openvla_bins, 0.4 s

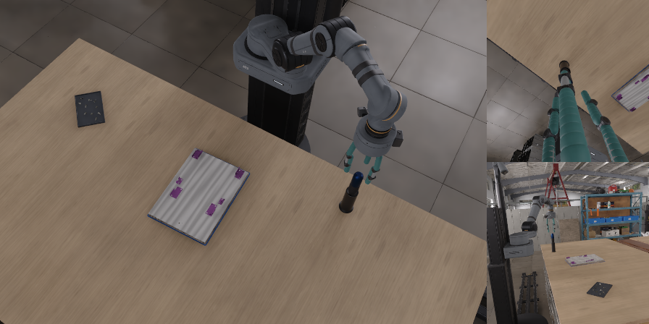R 338 21 1464, -1 54 84, -57 69 -45, 62. Base. Camera 1475, 2 -54 -84

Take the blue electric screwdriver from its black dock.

129 140 146 128 128 128 124 128 128 128
